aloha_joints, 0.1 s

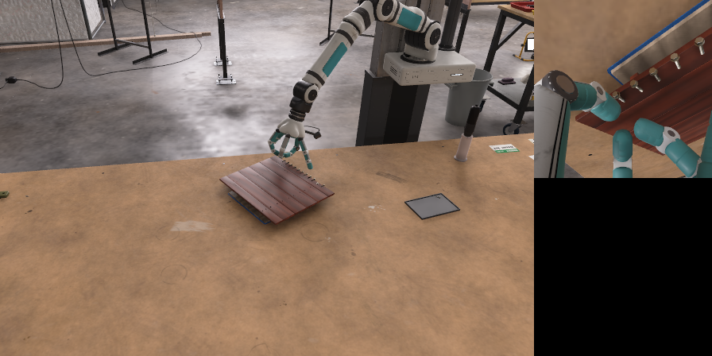R joints 61 58 75 1 23 -2, 429 -651 55, 21 -35 -91, 46 -79 41, 20, tips 0 -17 132, 112 -37 130, 10 15 133, -11 14 133, -111 -36 131. Torso joints 672. Base. Camera 1744 -885 864, -82 11 -56, 14 99 0
[1.056, 1.015, 1.306, 0.011, 0.398, -0.031, 0.12, 0.000, -0.017, 0.132, 0.112, -0.037, 0.130, 0.010, 0.015, 0.133, -0.011, 0.014, 0.133, -0.111, -0.036, 0.131, 0.672, 0.000, 0.000, 0.000]

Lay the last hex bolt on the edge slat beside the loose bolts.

[1.057, 1.012, 1.299, 0.010, 0.407, -0.031, 0.12, 0.000, -0.018, 0.132, 0.112, -0.036, 0.130, 0.010, 0.014, 0.133, -0.011, 0.014, 0.133, -0.113, -0.037, 0.129, 0.672, 0.000, 0.000, 0.000]
